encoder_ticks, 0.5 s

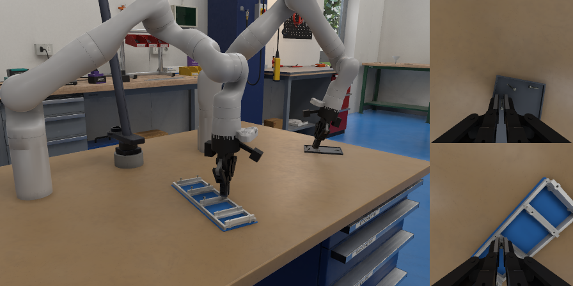R joints 72 60 59 87 -54 66 -155, 458 30 48, -1 0 -100, 45 -89 0, 6. L joints -39 47 13 94 -10 57 10, 349 638 41, -19 -20 -96, -72 70 0, 7. Camera 1093 -584 408, -71 65 -26, 67 74 1
2873,2726,2718,3041,1428,2794,285,6,1605,2578,2195,3114,1932,2698,2164,7

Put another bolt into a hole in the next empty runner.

2872,2727,2718,3042,1427,2792,287,0,1603,2591,2193,3111,1929,2688,2166,9
